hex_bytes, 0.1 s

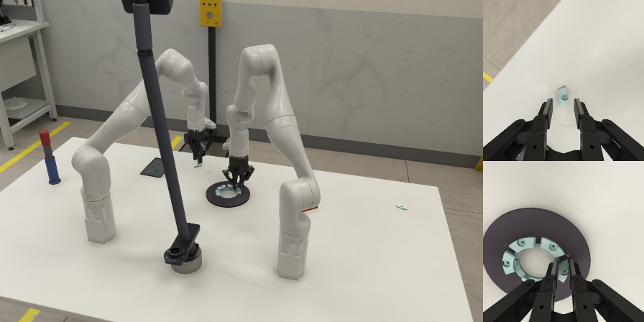R 4 953 1488, -1 100 0, 94 1 35, 15. L -177 943 1694, 0 100 0, 55 0 -83, 34. Camera 991, 1 49 87, 100 -2 0

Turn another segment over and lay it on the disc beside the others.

7FB8007F9800800800E378008008008008008009AB
